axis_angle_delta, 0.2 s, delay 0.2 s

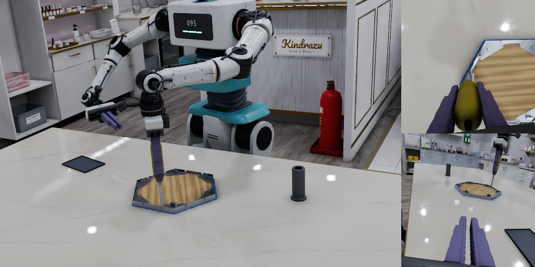R 361 -260 93, 17 96 -23, 98 -17 0, 8. L 618 297 144, 0 0 -100, -60 -80 0, 34. Base. Camera 1464 1359 721, -66 -68 -34, -70 71 -7

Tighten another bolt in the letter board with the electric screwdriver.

right position: 0.0 0.0 0.0; rotation: -0.99 -0.13 0.04 0.1; gripper: 0.9
left position: 0.0 0.0 0.1; rotation: 0.00 -0.07 1.00 2.9; gripper: 2.4
base: 0.0 0.0 0.0
